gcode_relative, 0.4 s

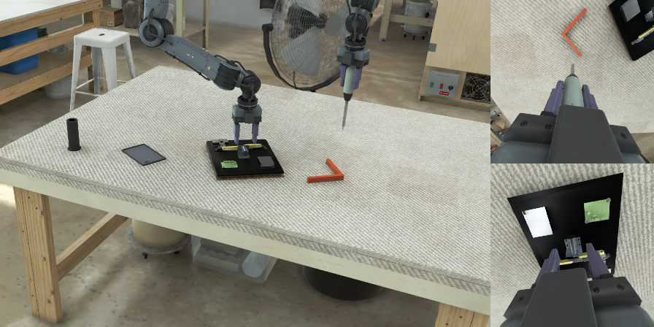R 314 -47 856, 0 0 -100, -29 -96 0, 53. L 461 261 1072, 0 2 -100, -91 -41 0, 35. Base. Camera 1857 -953 1663, -77 45 -45, 48 87 6

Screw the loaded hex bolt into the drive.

T1 G91 G1 X-3.7 Y-14.1 Z-0.6 A-0.7 B-0.2 C6.4 S53.1
T2 G91 G1 X-10.3 Y-19.5 Z-4.6 A0.1 B-0.1 C-4.5 S0.4
